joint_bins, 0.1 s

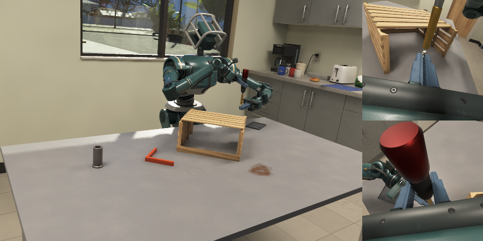R joints 71 32 -51 120 -119 69 27, 476 7 300, 54 68 -49, 78 -62 0, 29. L joints 58 47 -70 104 -44 30 -70, 469 11 165, 14 -97 -18, -99 -14 0, 2. Torso joints 303. Base. Camera 1801 -1319 589, -79 54 -28, 54 84 8

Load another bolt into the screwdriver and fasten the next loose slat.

128 128 128 128 128 128 128 0 128 128 128 128 128 128 128 0 128 128 128 128
